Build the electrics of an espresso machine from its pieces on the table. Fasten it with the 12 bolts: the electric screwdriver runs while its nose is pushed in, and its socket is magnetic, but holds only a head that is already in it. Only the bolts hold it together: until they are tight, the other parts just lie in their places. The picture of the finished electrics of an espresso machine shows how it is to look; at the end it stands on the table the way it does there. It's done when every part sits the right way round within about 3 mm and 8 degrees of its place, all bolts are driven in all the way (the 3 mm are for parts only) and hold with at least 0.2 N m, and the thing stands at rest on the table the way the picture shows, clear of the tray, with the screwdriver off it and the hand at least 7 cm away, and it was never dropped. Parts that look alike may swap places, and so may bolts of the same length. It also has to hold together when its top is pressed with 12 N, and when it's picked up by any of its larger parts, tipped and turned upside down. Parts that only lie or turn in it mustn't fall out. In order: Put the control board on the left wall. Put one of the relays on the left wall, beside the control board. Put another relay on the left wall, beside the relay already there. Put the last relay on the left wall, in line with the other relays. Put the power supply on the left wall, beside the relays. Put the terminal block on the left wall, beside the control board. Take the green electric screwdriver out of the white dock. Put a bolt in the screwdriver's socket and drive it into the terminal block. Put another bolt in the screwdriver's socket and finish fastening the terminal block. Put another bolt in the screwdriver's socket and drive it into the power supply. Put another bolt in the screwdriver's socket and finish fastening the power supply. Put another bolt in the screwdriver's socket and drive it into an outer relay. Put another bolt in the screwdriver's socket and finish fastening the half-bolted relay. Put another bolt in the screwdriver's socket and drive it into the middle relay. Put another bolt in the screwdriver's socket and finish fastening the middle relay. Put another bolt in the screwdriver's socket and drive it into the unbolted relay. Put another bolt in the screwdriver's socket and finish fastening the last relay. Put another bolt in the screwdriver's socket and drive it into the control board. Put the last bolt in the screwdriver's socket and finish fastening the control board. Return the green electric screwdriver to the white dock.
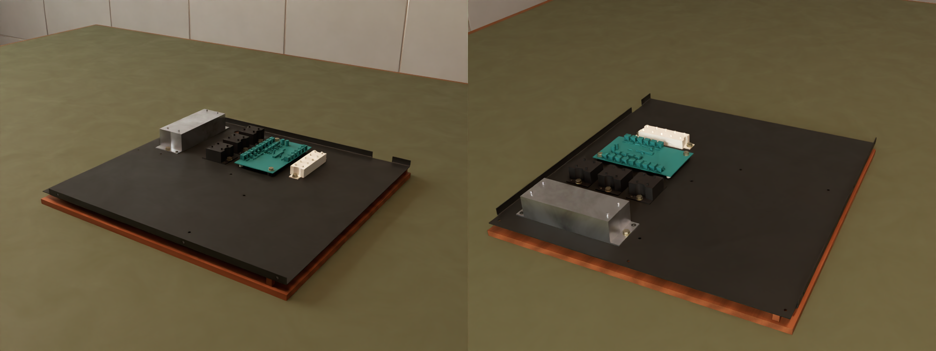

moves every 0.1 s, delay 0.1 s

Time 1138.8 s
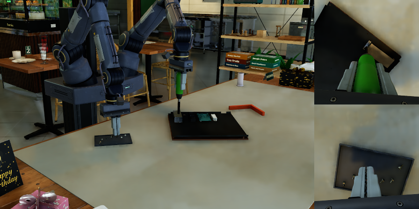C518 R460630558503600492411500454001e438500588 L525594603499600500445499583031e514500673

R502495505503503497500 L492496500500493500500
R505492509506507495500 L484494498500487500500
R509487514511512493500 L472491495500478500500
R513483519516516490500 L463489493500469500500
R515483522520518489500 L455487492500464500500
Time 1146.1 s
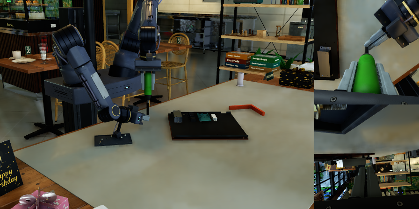C518 R490627597562535570425500566001e418536556 L490594597499600500400499500031e491492664

L500500502499493500500
L500499502500492500500
L500498501500492500500
L500498501500492500500
L500499501500492500500
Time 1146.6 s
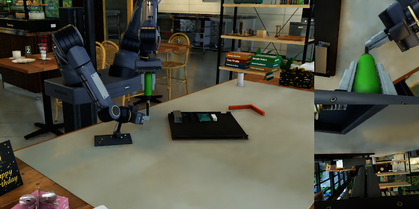C518 R490627597562535570425500566001e419536556 L490594597499600500401499486031e490492663

L499499501500492500500
L499499502499493500500
L500499502499496500500
L500499501500498500500
hold
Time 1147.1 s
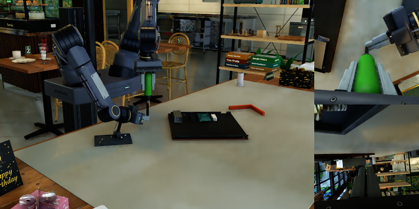C518 R490627597562535570425500566001e419536556 L490594598499600500403499475031e489491663

hold
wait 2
R500498501500500500514
R500499501500500500507
hold
hold
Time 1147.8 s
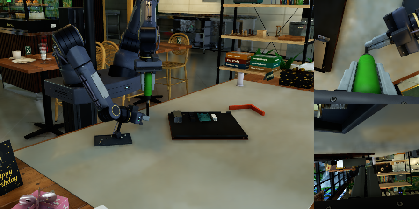C518 R490627597562535570425499566001e419536556 L490594597499600500403499475031e489491663

hold
hold
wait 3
L500498502
L500496502
L500494501
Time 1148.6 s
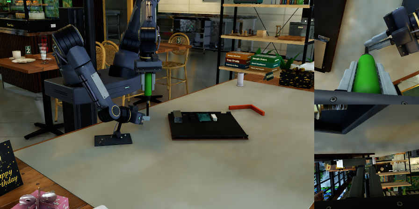C518 R490627597562535570425499566007e419536556 L490594598499600500403499475031e489491663

L499493501
L499492501
L500492501
L501493501
L500495502
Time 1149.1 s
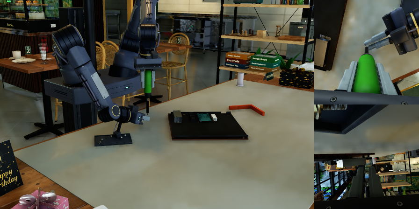C518 R490627597562535570425499566007e419536556 L490591597499600500403499475031e489490664

L500497502
hold
L500498501
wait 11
R499499500498500501500 L503499502500501500500
R496500497495499502500 L509499503500504500500
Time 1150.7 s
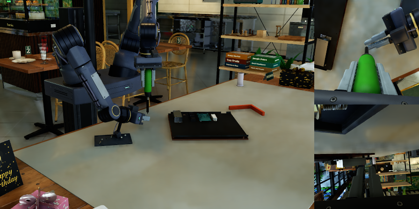C518 R490627597562535570425499566007e419536556 L490590597499600500403499475031e489490665

R492501493490498503500 L518499506500508500500
R488502488484497505500 L529500508499512500500
R484501485479496508500 L538500510499516500500
R480501480475495510500 L545500511500519500500
R479501478474494511500 L547501512500520500500
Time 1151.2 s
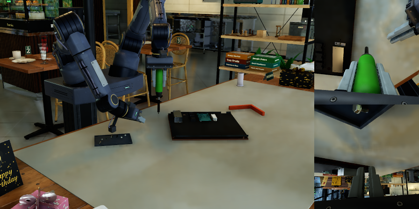C518 R484628591554559560422509561007e419524560 L505591601499600500400499496031e496491668

R478502477474492512500 L549502513500520500500
R478501477474491512500 L548501513500520500500
R478500477475491513500 L546502511500520499500
R477499477476491514500 L539504509499517499500
R476499476476490515500 L532506508499514500500
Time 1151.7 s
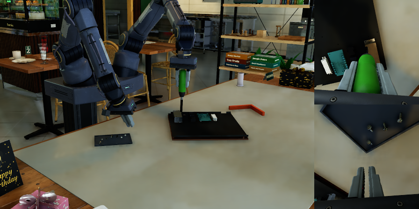C518 R472628578530590530411516542007e425505575 L530593607499600500406499533031e510496673

R476499477477490515500 L521507506500509500500
R478500479480490515500 L509507503500504500500
R480502481482491514500 L502505501500502499500
R486506486487494511500
R491509491492496507500 L499499501500500500500
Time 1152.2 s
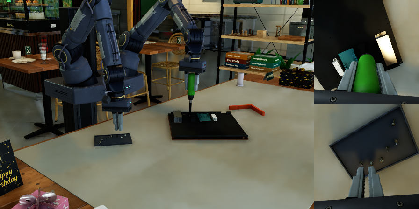C518 R461629566503600497402504521007e441498594 L538597608499600500410499544031e515501674

R495509496496498504500
R497507500
hold
hold
hold
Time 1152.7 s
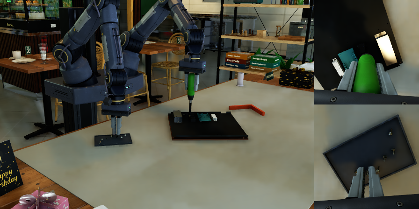C518 R459632564498600492402499519007e448501597 L538597608499600500410499544031e515501674

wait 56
R499500500 L499499500
R499501500 L499500500
R499503500 L499502501
R499505501 L499505501
R499506501 L499506501
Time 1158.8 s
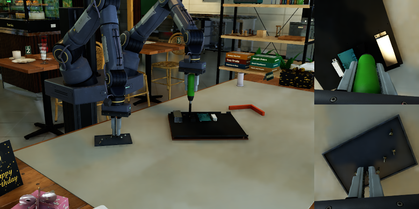C518 R459633564498600492402499519007e448502596 L538598608499600500410499544031e515501674

R499506500 L499505501
R500505500499499500500 L499504501
R500503501 L499502501
L500501501
R499500501 L500501501
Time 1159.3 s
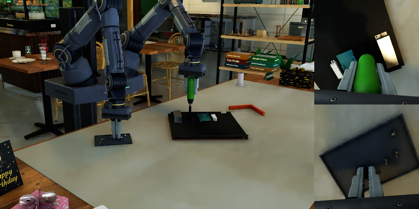C518 R459636564498600491402500518007e449504595 L538601608499600500410499544031e516502673

L500501500
L500500500
L500500500
L499501501
hold
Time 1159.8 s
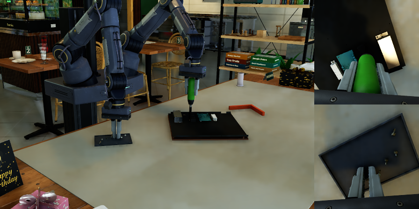C518 R459636564498600491402500518007e449504595 L538602608499600500410499544031e516503672

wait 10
R499500501500500500493
hold
L499500501
hold
R499500500
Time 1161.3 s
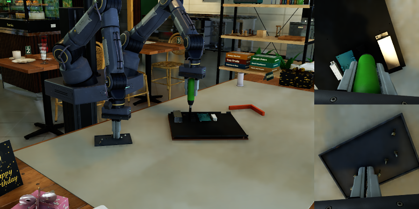C518 R459636564498600491402500518002e449504595 L538603608499600500410499544031e517503672

hold
L499500500
L499501500
L500502501
L499504501
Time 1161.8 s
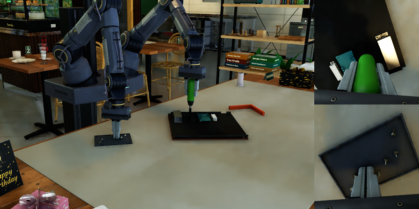C518 R459636564498600491402500518001e449504595 L538603608499600500410499544031e517503672

L499505501
L499505501
L499505501
L499505501
hold
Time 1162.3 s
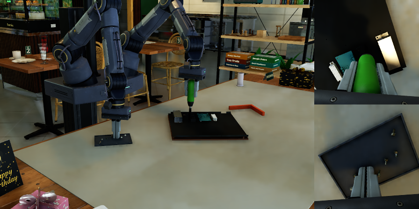C518 R459636564498600491402500518001e449505595 L538604608499600500410499544031e517504671

hold
hold
hold
L499504501
hold
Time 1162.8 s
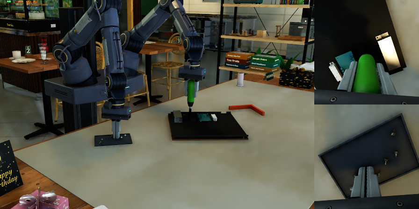C518 R459636564498600491402499518001e449505595 L538604608499600500410499544031e517504671

L500504501
hold
L499504501
L499504501
hold
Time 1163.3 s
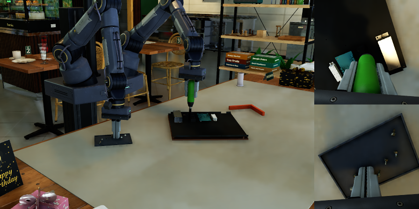C518 R459636564498600491402500518001e449505595 L538605608499600500410499544031e517504671

hold
L499504501
hold
hold
L500504501
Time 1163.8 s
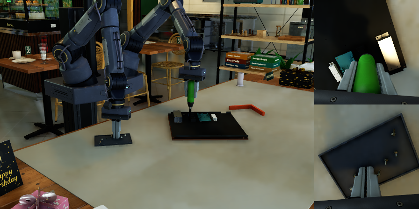C518 R459636564498600491402500518001e449505595 L538605608499600500410499544031e517504671

hold
hold
L499504501
hold
hold
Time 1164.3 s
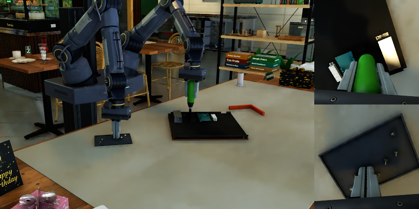C518 R459636564498600491402500518001e449505595 L538605608499600500410499544031e517504671

hold
hold
hold
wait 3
R500499501 L500503501
R500498501 L499502501
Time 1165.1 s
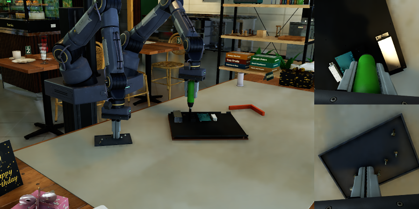C518 R459636564498600491402500518001e449505595 L538605608499600500410499544031e517504671

R499496501 L499499501
R499492500 L499496501
R500489500 L499493501
R500488500 L499488501
R499489501 L499482501
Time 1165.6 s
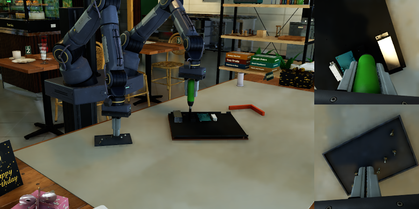C518 R459633564498600491402500518001e448502597 L538603608499600500410499544031e517503672

R499491501 L499480501
R499495500 L500483501
R499498500 L500488500
L500493500
hold
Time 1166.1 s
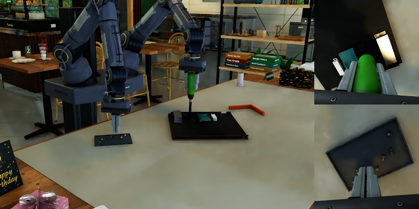C518 R459630564498600491402499518001e447500598 L538595608499600500410499544031e515500674

L499498501
hold
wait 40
R501498502501501499500 L497497500
R503495505504502497500 L492494499
R507490509508504493500 L484489497
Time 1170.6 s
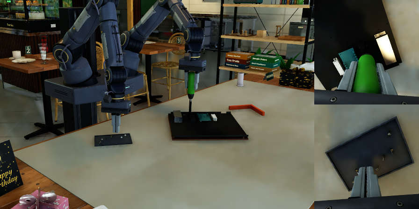C518 R459630564498600492402500519001e446500598 L538595608499600500410499544031e515500674

R511485513512506490500 L474485495
R514483516516508488500 L465483493500499500500
R517484519518509486500 L461483491
R518486520520509486500 L458485489500499500500
R519488520522509486500 L456487489500499500500
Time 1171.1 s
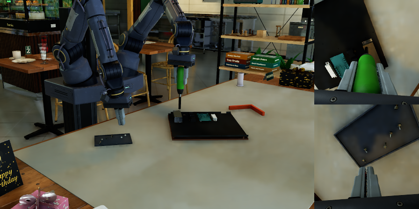C518 R466623571517598514406511532001e431495588 L524588605499600500410499543031e508495674

R519492520522509487500 L455491490500499500500
R518496520522508487500 L455495489500499501500
R518499521523508488500 L458499490500499501500
R518502520524507489500 L465503492500499500500
R518506521524507489500 L472508495500499500500
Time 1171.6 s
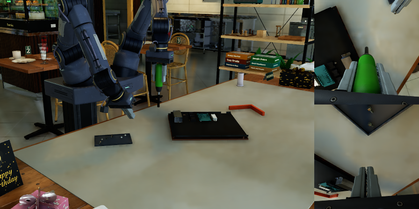C518 R476619582543578546416515552001e420504573 L500585599499600500409499542031e499492669

R517510519524506490500 L483511497
R517513519523505491500 L492510499
R516513519520504492500 L497508500
R515511518516503494500 L499505502
R513506516510502496500
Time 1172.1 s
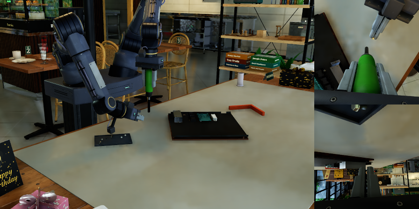C518 R485625592559544567424503565001e419527559 L491590596499600501409499541031e496493665

R510502514505501498500
R506500510
R504499506
hold
hold
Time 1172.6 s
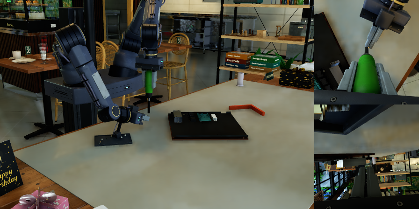C518 R490627597562535570425500566001e421535557 L491591596499600500409499541031e496493665

hold
hold
hold
R500499501
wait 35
L499499502
L498500503
L498501503
L498502503
L498502503
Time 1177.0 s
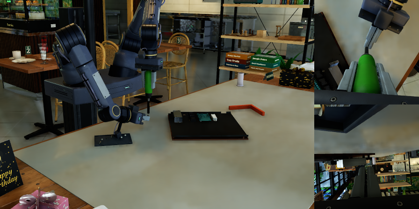C518 R490627597562535570425500566001e421535557 L491592597499600500409499541031e496493665

L499502503
L500501502
L500501501
L500501501
L500501501
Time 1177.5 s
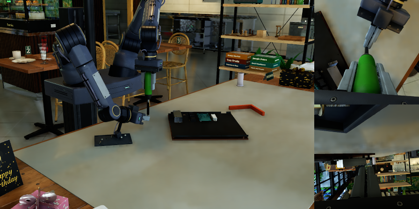C518 R490627597562535570425500566001e421535557 L491593597499600500409499541031e496493664

L500501502500497500500
L499500502500492500500
L499500502500490500500
R499498501 L499500502500490499500
L499500502500490500500
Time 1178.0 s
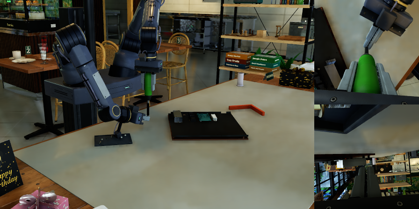C518 R490627597562535570425500566001e421535557 L490594597499600500405499532031e495493664

L500500502500490500500
L500499501500493500500
hold
hold
hold
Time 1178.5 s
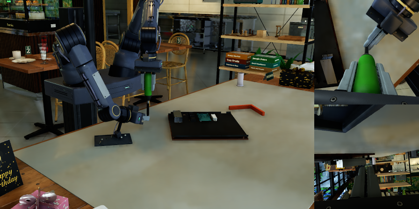C518 R490627597562535570425500566001e421535557 L490594597499600500402499519031e494493664

hold
hold
hold
R500499501500500500515
R500499501500500500507
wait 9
L500497501
L500496501
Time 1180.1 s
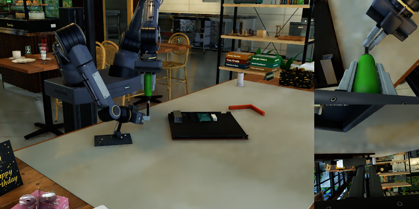C518 R490627597562535570425500566007e421535557 L490594597499600500402499519031e494493664

L500493501
L500492502
L500492502
L500493502
L500494501
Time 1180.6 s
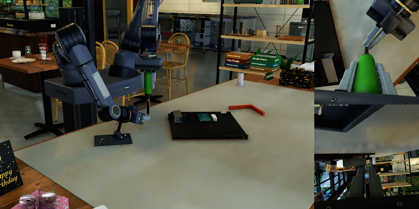C518 R490627597562535570425500566007e421535557 L490592598499600500402499519031e493492665

L499495501
L499497501
hold
hold
hold
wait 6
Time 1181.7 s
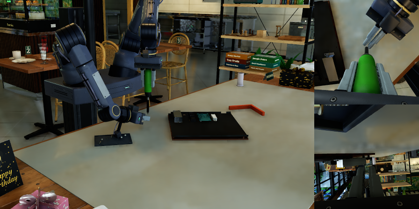C518 R490627597562535570425500566007e421535557 L490590598499600500402499519031e493491665

hold
hold
hold
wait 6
R499500501498499498500 L503499502
R498500499493497496500 L509499503500501500500
